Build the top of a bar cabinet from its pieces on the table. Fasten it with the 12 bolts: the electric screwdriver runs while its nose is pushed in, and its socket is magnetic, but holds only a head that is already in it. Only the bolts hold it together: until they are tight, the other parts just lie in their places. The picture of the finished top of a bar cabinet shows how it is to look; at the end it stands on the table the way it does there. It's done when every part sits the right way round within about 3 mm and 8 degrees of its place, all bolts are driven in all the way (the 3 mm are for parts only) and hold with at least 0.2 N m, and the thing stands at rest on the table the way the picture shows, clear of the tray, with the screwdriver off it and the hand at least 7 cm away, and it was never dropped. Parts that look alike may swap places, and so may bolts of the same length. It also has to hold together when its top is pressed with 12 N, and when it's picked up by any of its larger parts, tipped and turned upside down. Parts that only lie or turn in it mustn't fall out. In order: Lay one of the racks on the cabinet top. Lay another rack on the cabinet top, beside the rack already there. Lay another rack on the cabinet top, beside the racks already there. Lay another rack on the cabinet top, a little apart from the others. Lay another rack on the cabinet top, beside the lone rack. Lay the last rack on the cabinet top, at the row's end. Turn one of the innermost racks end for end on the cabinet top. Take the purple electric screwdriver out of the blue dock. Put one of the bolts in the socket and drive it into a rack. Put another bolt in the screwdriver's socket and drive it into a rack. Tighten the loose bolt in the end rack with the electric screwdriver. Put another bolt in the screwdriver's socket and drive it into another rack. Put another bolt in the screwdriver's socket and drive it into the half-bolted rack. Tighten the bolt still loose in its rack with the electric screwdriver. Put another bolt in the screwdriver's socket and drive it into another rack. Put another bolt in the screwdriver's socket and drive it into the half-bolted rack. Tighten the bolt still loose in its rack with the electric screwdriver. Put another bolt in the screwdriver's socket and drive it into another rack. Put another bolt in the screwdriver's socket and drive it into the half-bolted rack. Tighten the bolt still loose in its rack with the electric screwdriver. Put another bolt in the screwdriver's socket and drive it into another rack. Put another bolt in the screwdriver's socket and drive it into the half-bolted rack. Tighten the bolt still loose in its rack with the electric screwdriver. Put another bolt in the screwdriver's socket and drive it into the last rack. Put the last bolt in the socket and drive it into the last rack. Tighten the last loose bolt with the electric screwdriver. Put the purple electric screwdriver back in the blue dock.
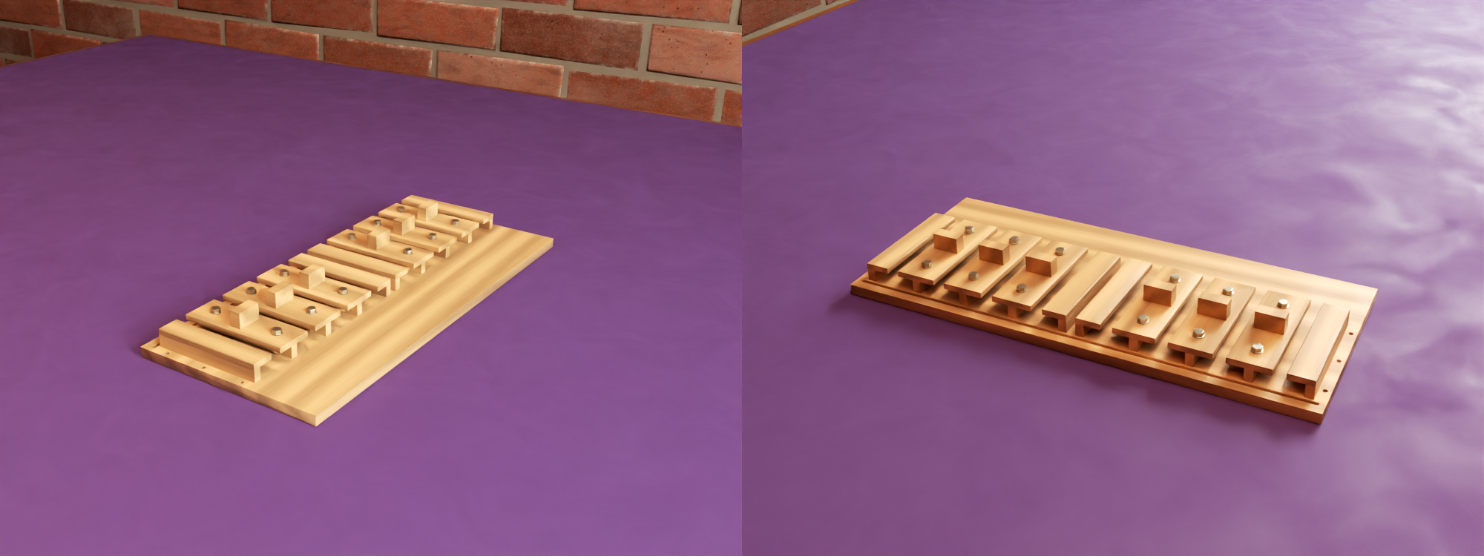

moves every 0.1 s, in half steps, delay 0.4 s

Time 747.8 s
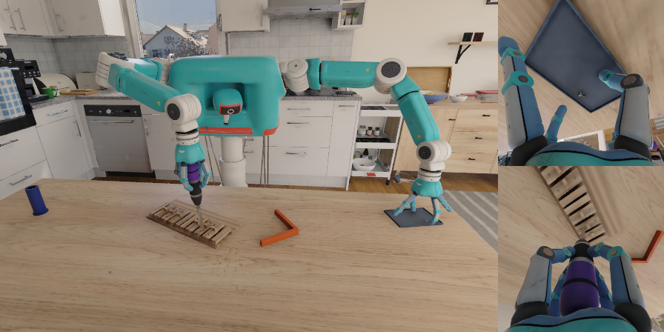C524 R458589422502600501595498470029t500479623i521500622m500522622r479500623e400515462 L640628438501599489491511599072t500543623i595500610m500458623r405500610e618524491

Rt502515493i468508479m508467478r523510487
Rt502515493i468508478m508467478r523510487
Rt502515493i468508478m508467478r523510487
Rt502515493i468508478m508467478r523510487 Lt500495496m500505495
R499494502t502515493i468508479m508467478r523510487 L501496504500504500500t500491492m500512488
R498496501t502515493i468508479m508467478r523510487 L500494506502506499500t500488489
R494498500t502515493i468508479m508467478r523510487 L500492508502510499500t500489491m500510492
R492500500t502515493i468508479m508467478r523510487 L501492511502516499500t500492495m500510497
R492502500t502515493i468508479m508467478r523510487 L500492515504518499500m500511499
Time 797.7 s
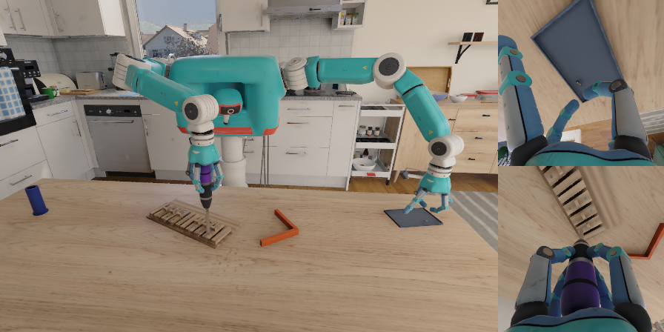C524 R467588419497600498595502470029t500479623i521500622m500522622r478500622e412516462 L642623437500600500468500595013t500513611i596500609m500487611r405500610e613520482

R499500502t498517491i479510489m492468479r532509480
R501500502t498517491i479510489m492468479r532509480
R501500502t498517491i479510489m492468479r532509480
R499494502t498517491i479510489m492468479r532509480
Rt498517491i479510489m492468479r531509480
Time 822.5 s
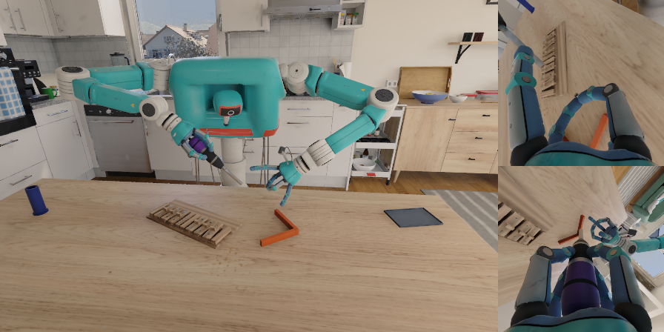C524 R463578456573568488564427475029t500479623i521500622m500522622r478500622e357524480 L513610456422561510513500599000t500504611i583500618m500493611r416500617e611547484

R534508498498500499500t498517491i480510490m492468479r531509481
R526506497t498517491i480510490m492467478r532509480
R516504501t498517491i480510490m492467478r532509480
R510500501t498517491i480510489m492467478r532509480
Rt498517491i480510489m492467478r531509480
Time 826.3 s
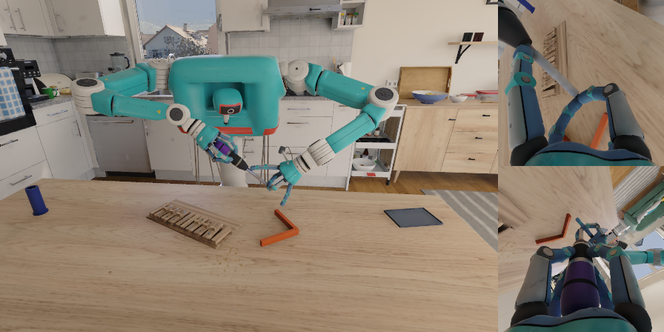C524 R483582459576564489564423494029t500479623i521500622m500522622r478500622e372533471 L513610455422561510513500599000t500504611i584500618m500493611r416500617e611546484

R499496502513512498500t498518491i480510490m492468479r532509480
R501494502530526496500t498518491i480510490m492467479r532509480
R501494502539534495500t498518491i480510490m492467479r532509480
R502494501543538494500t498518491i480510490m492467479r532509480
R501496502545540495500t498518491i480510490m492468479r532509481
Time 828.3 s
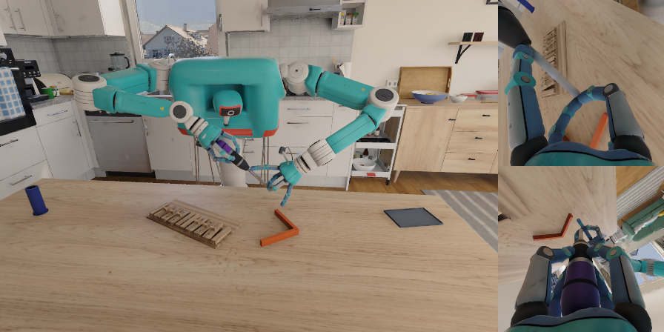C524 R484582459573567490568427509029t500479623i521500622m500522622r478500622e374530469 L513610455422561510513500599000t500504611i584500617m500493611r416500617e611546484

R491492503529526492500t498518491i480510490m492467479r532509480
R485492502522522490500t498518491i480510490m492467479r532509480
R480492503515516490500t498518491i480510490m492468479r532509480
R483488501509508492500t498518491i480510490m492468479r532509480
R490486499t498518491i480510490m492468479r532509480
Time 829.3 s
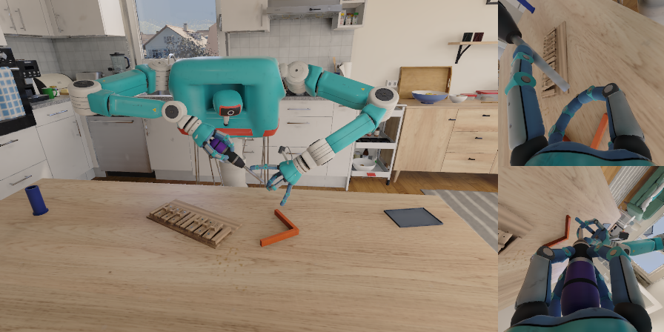C524 R480580459576564489560424474029t500479623i521500622m500522622r478500622e368534473 L513610455422561510513500599000t500504611i584500618m500493611r416500617e611546484

Rt498518491i480510490m491468479r532509480
Rt498518491i480510490m491468479r532509480 Lm500503498
Rt498518491i480510490m491468479r532509480 Lt500498498i501500500
Rt498518491i480510490m491468479r532509480 Li501500499r499500500
Rt498518491i480510490m491468479r532509480 Lr499500499
Rt498518491i480510490m491468479r532509480 Li504500497
Rt498518491i480510490m492468479r532509480
Rt498518491i480510490m492468479r532509480 Lr499500499
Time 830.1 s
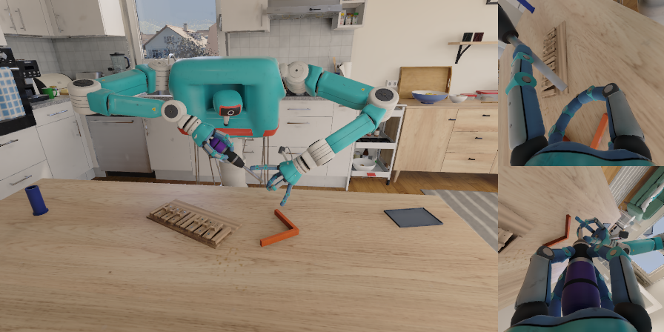C524 R480579459576564489560424474029t500479623i521500622m500522622r478500622e368533473 L513610455422561510513500599000t500504611i585500617m500493611r416500617e611546484

Rt498518491i480510490m491468479r532509480
Rt498518491i480510490m491468479r532509480
Rt498518491i480510490m491468479r532509480 Lr499500500
Rt498518491i480510490m491468479r532509480
Rt498518491i480510490m491468479r532509480
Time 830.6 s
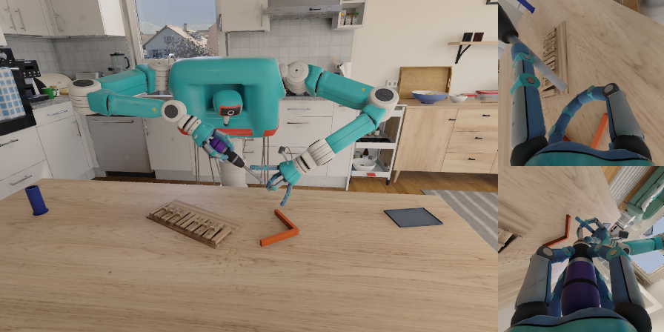C524 R480579459576564489560424474029t500479623i521500622m500522622r478500622e368534473 L513610455422561510513500599000t500504611i588500615m500493611r415500616e611546484

Rt498518491i480510490m491468479r532509480
Rt498518491i480510490m491468479r532509480 Li502500498
Rt498518491i480510490m491468479r532509480
Rt498518491i480510490m491468479r532509480
R501496502t498518491i480510490m491468479r532509480
R503498503t498518491i480510490m491468479r532509480
R505502504t498518491i480510490m491468479r532509480
R507506504t498518491i480510490m491468479r532509480
R509506505t498518491i480510490m491468479r532509480
R509506505t498518491i480510490m491468479r532509480
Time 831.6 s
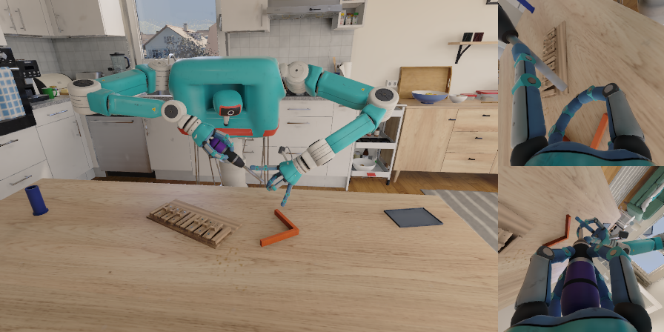C524 R480580459576564489560424474029t500479623i521500622m500522622r478500622e368534473 L513610455422561510513500599000t500504611i587500616m500493611r414500616e611546484

R506504502t498518491i480510490m491468479r532509480 L502494501
R504502501t498518491i480510490m491468479r532509480
R503498503498498501500t498518491i480510490m491468479r532509480 L499496502
R503496503493496502500t498518491i480510490m491468479r532509480
R501496502489492501500t498518491i480510490m491468479r532509480
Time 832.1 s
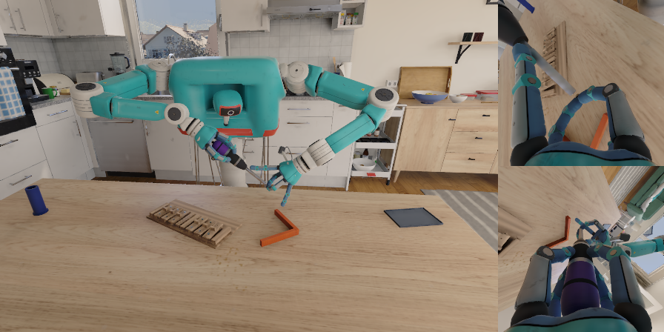C524 R482582459576564489560424475029t500479623i521500622m500522622r478500622e370536472 L513610455422561510513500599000t500504611i586500616m500493611r414500616e611546484

R499496502487488500500t498518491i480510490m491468479r532509480
R500494500485486502500t498518491i480510490m491468479r532509480
R502494501483486501500t498518491i480510490m491468479r532509480
R500496500485486502500t498518491i480510490m491468479r532509480
R498496499485488502500t498518491i480510490m491468479r532509480
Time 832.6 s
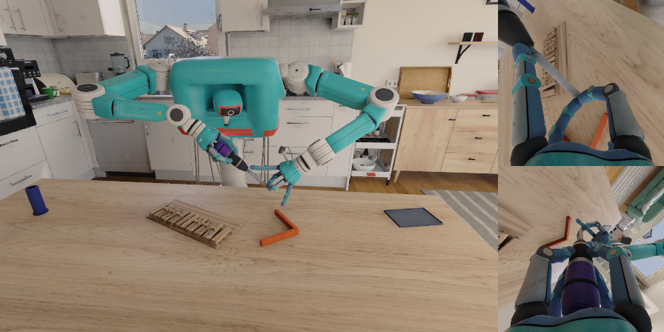C524 R483583459576564489562424480029t500479623i521500622m500522622r478500622e371537472 L513610455422561510513500599000t500504611i586500616m500493611r414500616e611546484

R498494499485488502500t498518491i480510490m491468479r532509480
R499496502485488502500t498518490i480510490m491468479r532509479 Lt500498499
R499496502494496500500t498518490i480510490m491468479r532509479
R499496504507506498500t498518490i480510489m491468479r532509479
R499494504524520497500t498518491i480510490m491468480r532509480
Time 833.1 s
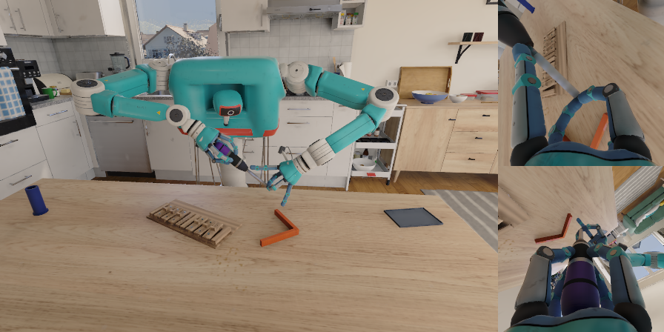C524 R483583459576564489564423498029t500479623i521500622m500522622r478500622e372533471 L513610455422561510513500599000t500504611i586500616m500493611r414500616e611546484

R499494502539532495500t498518491i480510490m491468480r532509480
R501494502545538495500t498518491i480510490m491468479r532509480
R501496502547540495500t498518491i480510490m491468479r532509480
R501496502546540493500t498518491i480510490m491468479r532509480
R502494501543538494500t498518491i480510490m491468479r532509480
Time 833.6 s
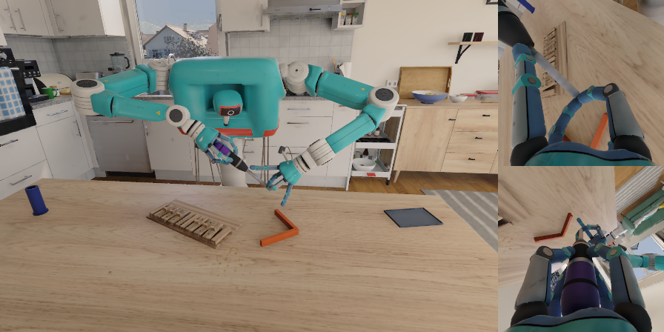C524 R482583459576564489564423496029t500479623i521500622m500522622r478500622e371534471 L513610455422561510513500599000t500504611i586500616m500493611r414500616e611546484

Rt498518491i480510490m491468479r532509480
R504494501498498501500t498518491i480510490m491468479r532509480
R506494502473478507500t498518491i480510490m491468479r532509480
R506492502460464509500t498518491i480510490m491468480r532509481
R506492502453456511500t498518491i480510490m491468479r532509480e513452483
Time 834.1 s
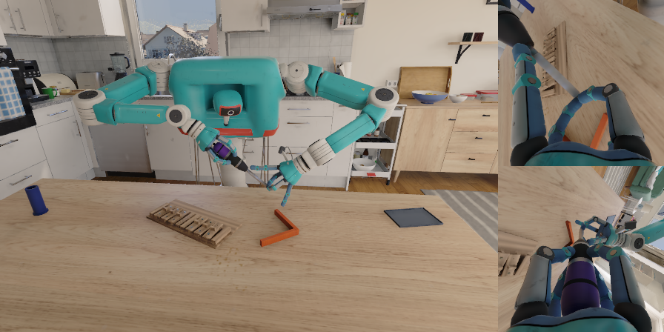C524 R483583459576565489549433444029t500479623i521500622m500522622r478500622e371543473 L513610455422561510513500599000t500504611i586500616m500493611r414500616e611546484

R506492500451456511500t498518491i480510490m491468479r532509480 Lt500498498
R506492502453456511500t498518491i480510490m491468480r532509480
R504492501455456510500t498518491i480510490m491468480r532509480
R504492501471472506500t498518491i480510490m491468480r532509480
R501492502493494504500t498518491i480510490m491468479r532509480
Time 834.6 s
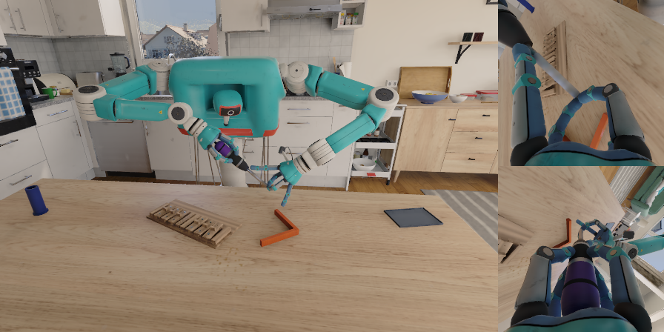C524 R484582459574567490562427471029t500479623i521500622m500522622r478500622e373537471 L513610455422561510513500599000t500504611i586500616m500493611r414500616e611546484

R499492504513514500500t498518491i480510490m491468479r532509480
R498492501526526497500t498518491i480510490m491468479r532509480
R493494502531528494500t498518491i480510490m491468479r532509480
R489492503528526491500t498518491i480510490m491468479r532509480
R480494505520522487500t498518491i480510490m491468479r532509480
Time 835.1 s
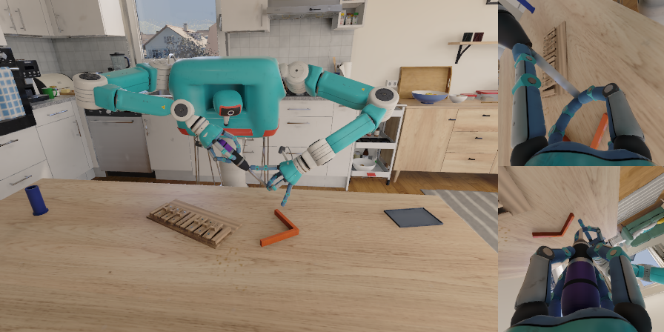C524 R484582459572569490570429511029t500479623i521500622m500522622r478500622e376529468 L513610455422561510513500599000t500504611i586500616m500493611r414500616e611546484

R476492503514514487500t498518491i480510490m491468479r532509480
R481490501507506492500t498518491i480510490m491468479r532509480 Lt500499499
R490488497t498518491i480510490m491468479r532509480 Lt500499500
R499490498501500498500t498518491i480510490m491468479r532509480 L501498502
R498492499t498518491i480510490m491468479r532509480
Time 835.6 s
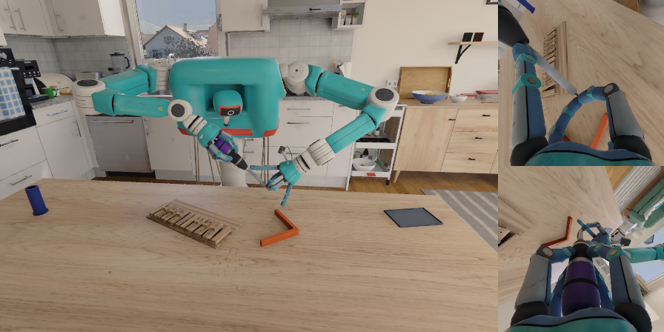C524 R482581459574567490564426479029t500479623i521500622m500522622r478500622e372534471 L513610455422561510513500599000t500504610i586500616m500493611r414500616e611546484

R499494502t498518491i480510490m491468479r532509480
R499494502t498518491i480510490m491468479r532509480
Rt498518491i480510490m491468479r532509480
Rt498518491i480510490m491468479r532509480
Rt498518491i480510490m491468479r532509480
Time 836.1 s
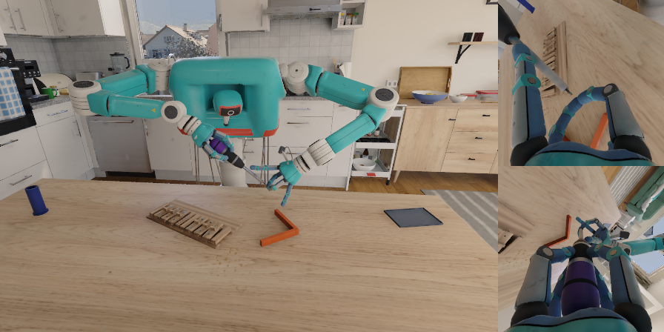C524 R480580458576564490560425474029t500479623i521500622m500522622r478500622e368534473 L513610455422561510513500599000t500503610i587500616m500494610r414500616e611546484

Rt498518491i480510490m491468479r532509480
Rt498518491i480510490m491468479r532509480
R498496501t498518491i480510490m491468479r532509480 L502496501i504500497
R491498503t498518491i480510490m491468479r532509480 L506492500t500503500i505500496m500499500r496500497
R483498501499500502500t498518491i480510490m491468479r532509480 L513486500t500507501m500495501r492500494
R477494493501500511500t498518491i480510490m491468479r532509480e494468500 L523478499501500498500t500509501i509500492m500493501r491500493
R475488478501500523500t498518491i480510490m491468479r532509480 L537472496498500491500r493500494
R479480456505502539500t498518491i480510490m491468479r532509480 L553468489496500478500t500504500
R488474442506500550500t498518491i480510490m491467479r532509480 L565468486496500463500i507500494
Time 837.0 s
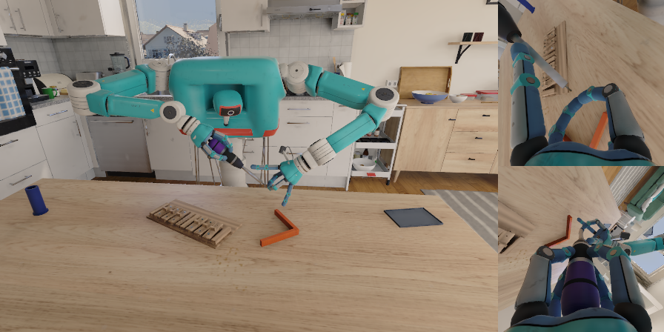C524 R478580459576564490561425474029t500479623i521500622m500522622r478500622e367534473 L514609455422561510513500599000t500505610i588500616m500494610r412500615e612546484

R496474436506500556500t498518491i480510490m491467479r532509480 L574466482494500450500
R500480435506500556500t498518491i480510490m491468479r532509480 L581466480492502441500i503500497
R505488435506500556500t498518491i480510490m491468479r532509480 L584468477491500437500
R506496437507500554500t498518491i480510490m491468479r532509480 L584468477491500437500
R508508444505500547500t498518491i480510490m491468479r532509480 L581468478492500441500
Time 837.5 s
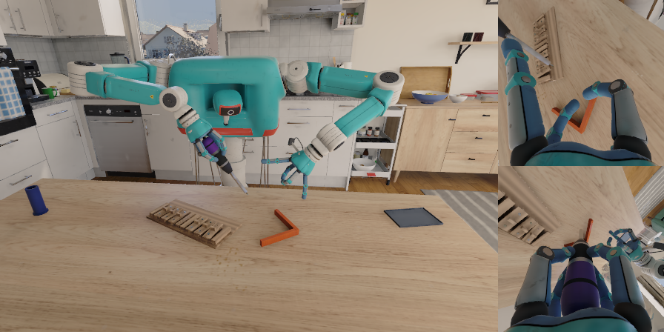C524 R473578448552585493581449472029t500479623i521500622m500522622r478500622e374520469 L527603452436576508513500599012t500513611i594500611m500487611r404500609e615534486

R507516456503500538500t498518490i480510490m491468479r532509479 L572472482494500448500
R503522476501502523500t498518490i480510489m491468479r532509479 L550480487496500463500
R501520490499502510500t498518490i480510489m491468479r532509479e529508500 L529488494496500478500
R499516498t498518491i480510490m491468480r532509479 L513492500499500489500e497496495
R500506500t498518491i480510490m491468480r532509480
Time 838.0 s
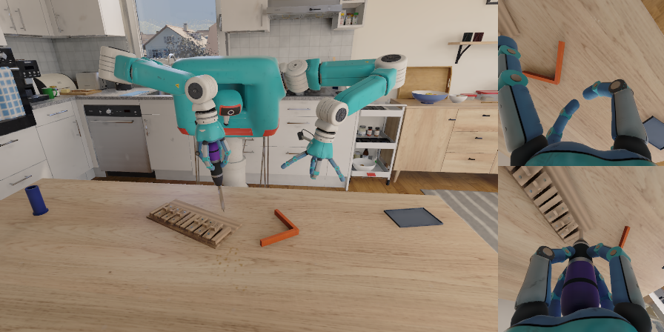C524 R473579432506600499595494470029t500479623i521500622m500522622r478500622e402510462 L550595446485599501513501599012t500513611i596500609m500487611r404500608e615520485

Rt498518491i480510490m491468480r532509479
Rt498518491i480510490m491468480r532509479 L499500504
Rt498518491i480510490m491468480r533509479
Rt498518491i480510490m491468480r532509480
Rt498518491i480510490m491468480r532509480
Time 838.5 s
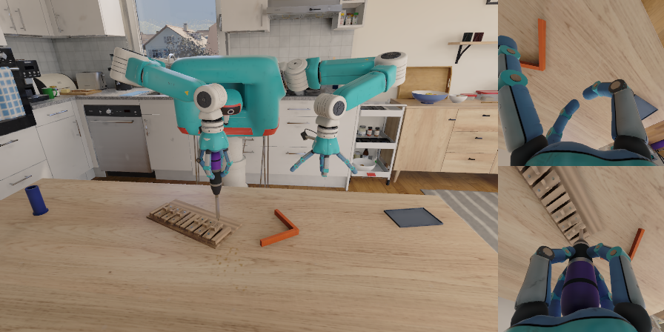C524 R473584429499600499595501469029t500479623i520500622m500522622r478500622e411512462 L556594444500600500513500599012t500513611i596500609m500487611r404500608e614518483

Rt498518491i480510490m491468480r532509480
Rt498518491i480510490m491468480r533509479
Rt498518491i480510490m491468480r533509479
Rt498518491i480510490m491468480r532509479
Rt498518491i480510490m491468480r532509480
Rt498518491i480510490m491468480r532509480
Rt498518491i480510490m491468480r532509480
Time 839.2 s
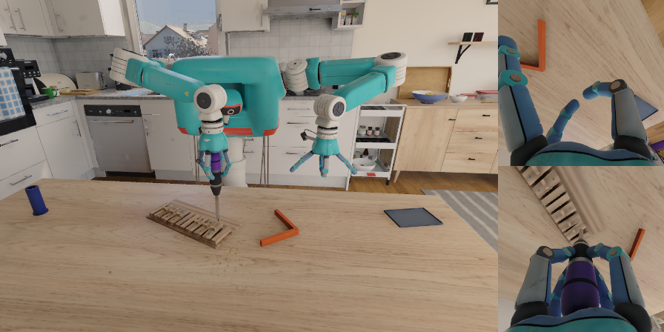C524 R473584429499600499595501469029t500479623i521500622m500522622r478500622e411512462 L556594444500600500513500599012t500513611i596500609m500487611r404500608e614518483

Rt498518491i480510490m491468480r532509479
Rt498518491i480510490m491468480r532509479
Rt498518491i480510490m491468480r532509479
Rt498518491i480510490m491468480r532509480
Rt498518491i480510490m491468480r532509480
Rt498518491i480510490m491468480r532509479
Rt498518491i480510490m491468480r532509479
Rt498518491i480510490m491468480r532509479
Rt498518491i480510490m491468480r532509480
Rt498518491i480510490m491468480r532509480
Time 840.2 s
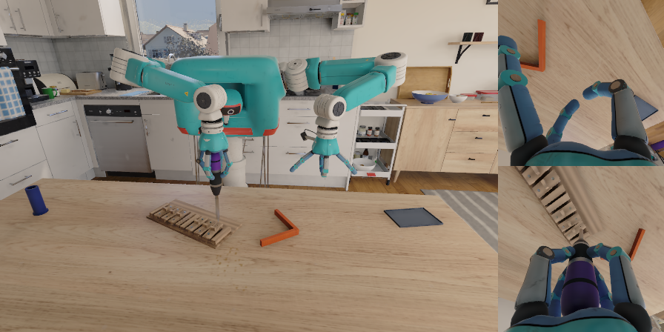C524 R473584429499600499595501469029t500479623i521500622m500522622r478500622e411512462 L556594444500600500513500599012t500513611i596500609m500487611r404500608e614518483

Rt498518491i480510490m491468480r532509479
Rt498518491i480510490m491468480r532509479
Rt498518491i480510490m491468480r532509479
Rt498518491i480510490m491468480r532509480
Rt498518491i480510490m491468480r532509480
Rt498518491i480510490m491468480r532509479
Rt498518491i480510490m491468480r532509479
Rt498518491i480510490m491468480r532509479
Rt498518490i480510490m491468479r532509479
Rt498518490i480510490m491468479r532509479
Rt498518491i480510490m491468480r532509480
Rt498518491i480510490m491468480r532509479
Rt498518491i480510490m491468480r532509479
Rt498518491i480510490m491468480r532509479
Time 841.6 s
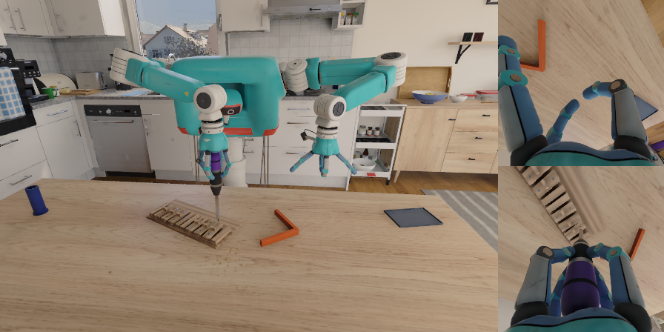C524 R473584429499600499595501469029t500479623i521500622m500522622r478500622e411512462 L556594444500600500513500599012t500513611i596500609m500487611r404500608e614518483

Rt498518491i480510490m491468480r532509479
Rt498518491i480510490m491468480r532509479
Rt498518491i480510490m491468480r532509479
Rt498518491i480510490m491468480r532509479
Rt498518491i480510490m491468480r532509479
Rt498518490i480510490m491468479r532509479
Rt498518490i480510490m491468479r532509479
Rt498518491i480510490m491468480r532509479
Rt498518491i480510490m491468480r532509479
Rt498518491i480510490m491468480r532509479
Rt498518491i480510490m491468480r532509479
Rt498518491i480510490m491468480r532509479
Rt498518491i480510490m491468480r532509479
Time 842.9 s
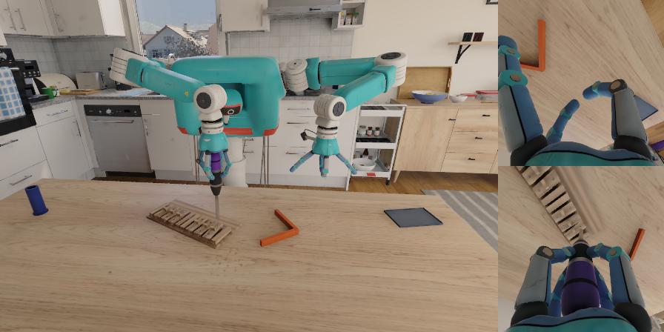C524 R473584429499600499595501469029t500479623i521500622m500522622r478500622e411512462 L556594444500600500513500599012t500513611i596500609m500487611r404500608e614518483

Rt498518491i480510490m491468480r532509479
Rt498518491i480510490m491468480r532509479
Rt498518491i480510490m491468480r532509479
Rt498518491i480510490m491468480r532509479
Rt498518490i480510490m491468479r532509479
Rt498518490i480510490m491468479r532509479
Rt498518491i480510490m491468480r532509479
Rt498518491i480510490m491468480r532509479
Rt498518491i480510490m491468480r532509479
Rt498518491i480510490m491468480r532509479
Rt498518491i480510490m491468480r532509479
Rt498518491i480510490m491468480r532509479
Rt498518491i480510490m491468480r532509479
Rt498518491i480510490m491468480r532509479
Rt498518491i480510490m491468480r532509479
Rt498518491i480510490m491468480r532509479
Rt498518491i480510490m491468480r532509479
Rt498518491i480510490m491468480r532509479
Rt498518490i480510490m491468479r532509479
Rt498518490i480510490m491468479r532509479
Rt498518491i480510490m491468480r532509479
Rt498518491i480510490m491468480r532509479
Rt498518491i480510490m491468480r532509479
Rt498518491i480510490m491468480r532509479
Rt498518491i480510490m491468480r532509479
Rt498518491i480510490m491468480r532509479
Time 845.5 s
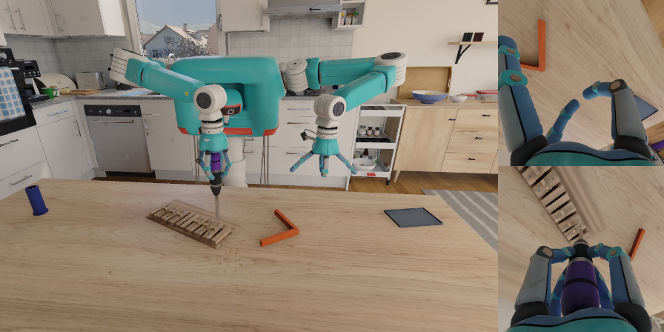C524 R473584429499600499595501469029t500479623i521500622m500522622r478500622e411512462 L556594444500600500513500599012t500513611i596500609m500487611r404500608e614518483

Rt498518491i480510490m491468480r532509479
Rt498518491i480510490m491468480r532509479
Rt498518491i480510490m491468480r532509479
Rt498518491i480510490m491468480r532509479
R499496502t498518491i480510490m491468480r532509479
R499498504t498518491i480510490m491468480r532509479
R499500504t498518491i480510490m491468480r532509479
R497502503t498518491i480510490m491468480r532509479
R497504503t498518491i480510490m491468480r532509479
R496506505t498518491i480510490m491468480r532509479
R498506506t498518490i480510490m491468479r532509479
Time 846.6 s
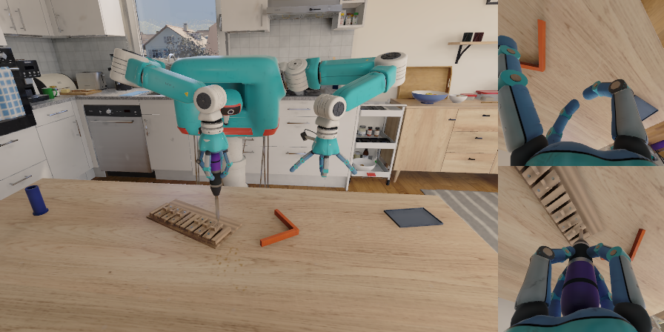C524 R473584429499600499595501469029t500479623i521500622m500522622r478500622e411512462 L556594444500600500513500599012t500513611i596500609m500487611r404500608e614518483

R499504504t498518491i480510490m491468480r532509479
R499502504t498518491i480510490m491468480r532509479
R499502502t498518491i480510490m491468480r532509479
R499500502t498518491i480510490m491468480r532509479
R499498502t498518491i480510490m491468480r532509479
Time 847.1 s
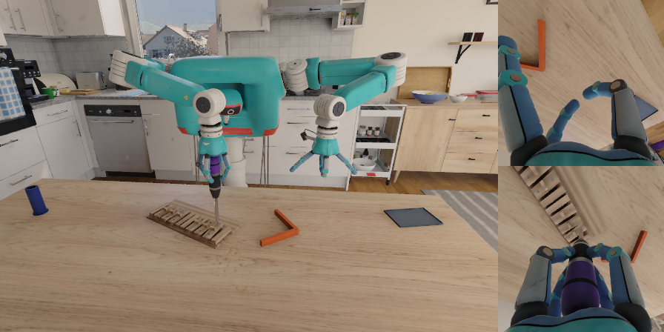C524 R472587430499600499595501469029t500479623i521500622m500522622r478500622e410514462 L556594444500600500513500599012t500513611i596500609m500487611r404500608e614518483

R499496502t498518491i480510490m491468480r532509479
R499496502t498518491i480510490m491468480r532509479
R499496502t498518491i480510490m491468480r532509479
Rt498518491i480510490m491468480r532509479
Rt498518491i480510490m491468480r532509479
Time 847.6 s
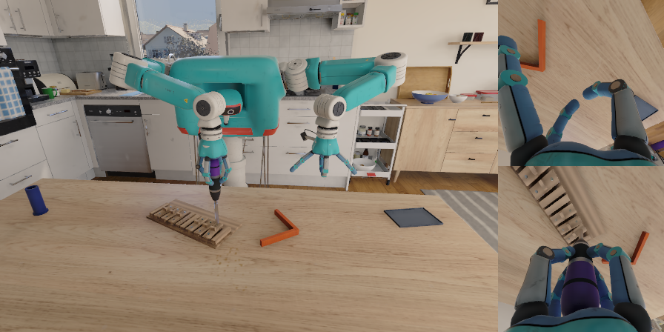C524 R472589430499600499595501469029t500479623i521500622m500522622r478500622e410515462 L556594444500600500513500599012t500513611i596500609m500487611r404500608e614518483

Rt498518491i480510490m491468480r532509479
Rt498518491i480510490m491468480r532509479
Rt498518491i480510490m491468480r532509479
Rt498518491i480510490m491468480r532509479
Rt498518490i480510490m491468479r532509479
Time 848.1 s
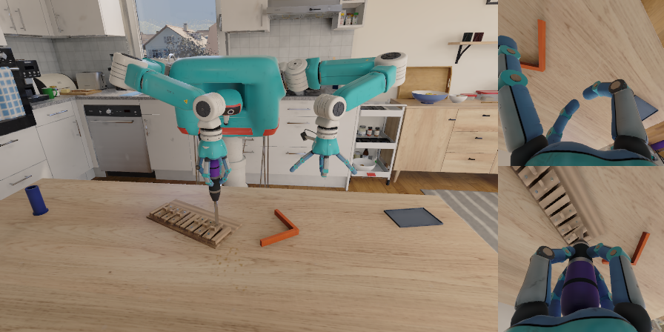C524 R472589430499600499595501469029t500479623i521500622m500522622r478500622e410515462 L556594444500600500513500599012t500513611i596500609m500487611r404500608e614518483

Rt498518491i480510490m491468480r532509479
Rt498518491i480510490m491468480r532509479
Rt498518491i480510490m491468480r532509479
Rt498518491i480510490m491468480r532509479
Rt498518491i480510490m491468480r532509479
Rt498518491i480510490m491468480r532509479
Rt498518491i480510490m491468480r532509479
Rt498518491i480510490m491468480r532509479
R502494501t498518490i480510490m491468479r532509479
Rt498518490i480510490m491468479r532509479
R504494501t498518491i480510490m491468480r532509479
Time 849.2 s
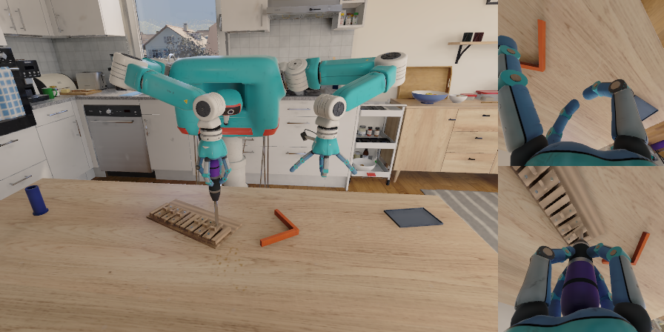C524 R472589430499600499595501469029t500479623i521500622m500522622r478500622e410515462 L556594444500600500513500599012t500513611i596500609m500487611r404500608e614518483

R504494501t498518491i480510490m491468480r532509479
R504494501t498518491i480510490m491468480r532509479
R502494501t498518491i480510490m491468480r532509479
R502494499t498518491i480510490m491468480r532509479
R504494499t498518491i480510490m491468480r532509479
Rt498518491i480510490m491468480r532509479
